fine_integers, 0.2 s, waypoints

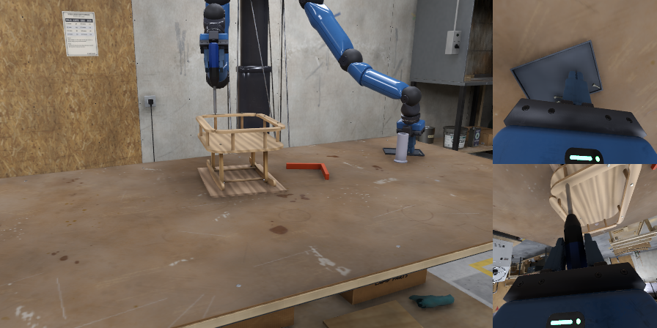R 575 -321 349, 61 -13 -78, 21 98 1, 36. L 544 477 18, -15 21 -97, 81 59 0, 2. Base. Camera 1982 -561 406, -94 23 -26, 24 97 0
57491,-32095,34862,2690,24582,-809,3634,54373,47654,1821,-13163,-25884,-1772,165,0,0,0

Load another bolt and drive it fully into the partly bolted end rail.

57506,-32073,34832,2686,24622,-835,30,54317,47684,1935,-13140,-25874,-1766,0,-1,6,2
